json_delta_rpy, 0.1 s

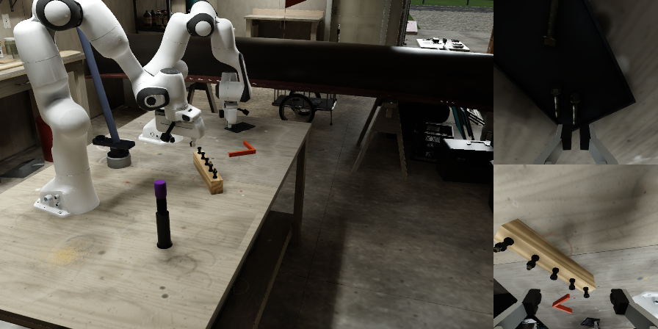R 342 -76 936, 3 17 -98, -99 15 0, 80. L 300 597 788, -1 0 -100, 50 -87 -1, 9. Camera 1007 -1458 1511, -26 88 -40, 96 29 2

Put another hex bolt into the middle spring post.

{"left": {"position": {"x": 0.3, "y": 0.5, "z": -1.4}, "grip": 0.12}}
